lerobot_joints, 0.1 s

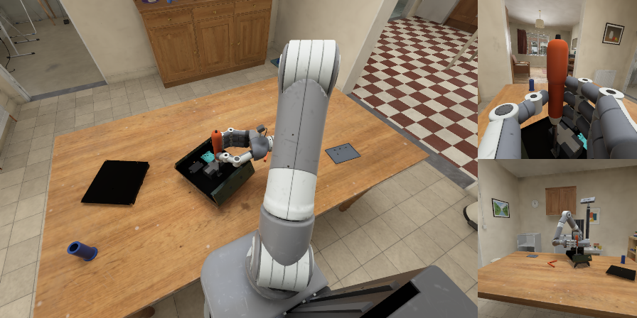R joints 32 38 -10 123 19 133 -124, 457 -14 234, 25 97 3, 97 -25 2, 23, tips 0 -26 175, 30 20 177, 0 20 178, -30 20 178. Torso joints 673. Base. Camera 8 125 775, 56 -26 -79, -42 -91 0
{"j1.pos": 32.0, "j2.pos": 37.6, "j3.pos": -9.7, "j4.pos": 123.4, "j5.pos": 19.2, "j6.pos": 132.7, "j7.pos": -124.1, "grip.pos": 15, "thumb_x.pos": 0.0, "thumb_y.pos": -26.3, "thumb_z.pos": 175.3, "index_x.pos": 30.3, "index_y.pos": 20.1, "index_z.pos": 177.4, "middle_x.pos": 0.0, "middle_y.pos": 20.0, "middle_z.pos": 177.7, "ring_x.pos": -30.3, "ring_y.pos": 20.5, "ring_z.pos": 177.8, "t1.pos": 672.7, "forward.pos": 0.0, "left.pos": 0.0, "turn_left.pos": 0.0}

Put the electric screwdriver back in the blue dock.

{"j1.pos": 32.1, "j2.pos": 36.4, "j3.pos": -9.6, "j4.pos": 123.9, "j5.pos": 18.9, "j6.pos": 133.1, "j7.pos": -123.6, "grip.pos": 5, "thumb_x.pos": 0.0, "thumb_y.pos": -4.2, "thumb_z.pos": 167.2, "index_x.pos": 30.3, "index_y.pos": 9.4, "index_z.pos": 173.8, "middle_x.pos": 0.0, "middle_y.pos": 6.9, "middle_z.pos": 172.6, "ring_x.pos": -30.3, "ring_y.pos": 7.6, "ring_z.pos": 172.8, "t1.pos": 672.9, "forward.pos": 0.0, "left.pos": 0.0, "turn_left.pos": 0.0}
